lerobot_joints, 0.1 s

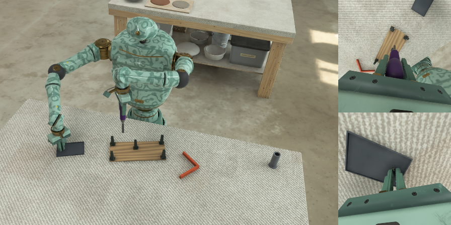R joints 95 39 -110 67 -107 78 -53, 595 -318 15, 0 0 -100, 86 -51 0, 8. L joints 118 10 -88 77 -116 121 -29, 522 14 310, 1 -1 -100, -82 -57 0, 35. Torso joints 256. Base. Camera 1794 445 1441, -76 -12 -65, -21 98 7
{"right_j1.pos": 95.2, "right_j2.pos": 38.8, "right_j3.pos": -110.0, "right_j4.pos": 67.0, "right_j5.pos": -106.9, "right_j6.pos": 78.3, "right_j7.pos": -53.4, "right_grip.pos": 8, "left_j1.pos": 118.4, "left_j2.pos": 10.4, "left_j3.pos": -88.0, "left_j4.pos": 77.0, "left_j5.pos": -116.3, "left_j6.pos": 121.2, "left_j7.pos": -28.8, "left_grip.pos": 32, "t1.pos": 256.2, "forward.pos": 0.0, "left.pos": 0.0, "turn_left.pos": 0.0}

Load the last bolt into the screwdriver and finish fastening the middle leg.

{"right_j1.pos": 95.2, "right_j2.pos": 38.8, "right_j3.pos": -110.0, "right_j4.pos": 67.0, "right_j5.pos": -106.9, "right_j6.pos": 78.2, "right_j7.pos": -53.4, "right_grip.pos": 0, "left_j1.pos": 118.5, "left_j2.pos": 10.3, "left_j3.pos": -88.0, "left_j4.pos": 76.9, "left_j5.pos": -116.3, "left_j6.pos": 121.3, "left_j7.pos": -28.8, "left_grip.pos": 23, "t1.pos": 256.3, "forward.pos": -0.1, "left.pos": 0.0, "turn_left.pos": 0.0}
